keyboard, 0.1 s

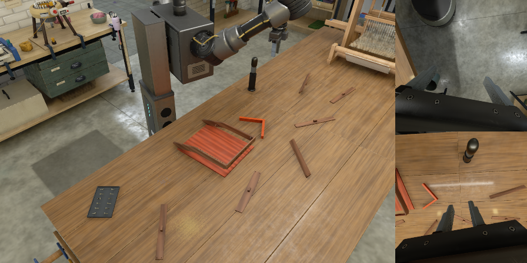R 369 706 1384, 0 100 0, 56 0 83, 34. L 56 665 2005, 0 100 0, -44 0 90, 110. Base. Camera 1008, -2 66 75, 100 3 0

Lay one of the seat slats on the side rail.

R> s6 e1 L> d7 s2 e1 B 2 0 -2.4
